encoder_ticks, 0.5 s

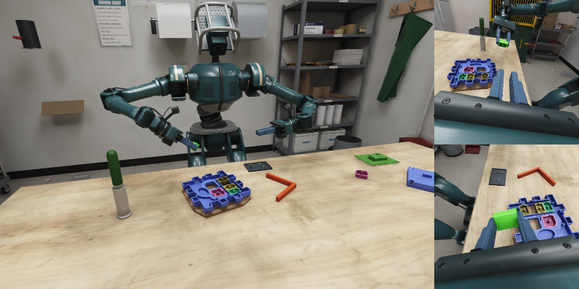R joints 68 67 -78 103 -50 60 -88, 431 -189 158, -2 79 -61, 96 18 21, 39. L joints 41 57 -55 104 146 -52 87, 416 98 183, -2 -99 -15, -99 3 -11, 13. Torso joints 352. Base. Camera 1241 -264 466, -92 20 -35, 22 98 -2
2827,2816,1160,3216,1474,2729,1044,39,2513,2698,1418,3231,3704,1459,3039,13,352,0,0,2048

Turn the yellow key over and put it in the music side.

2690,2690,1208,3235,1748,2546,971,29,2449,2616,1470,3211,3729,1485,3068,13,350,0,0,2048
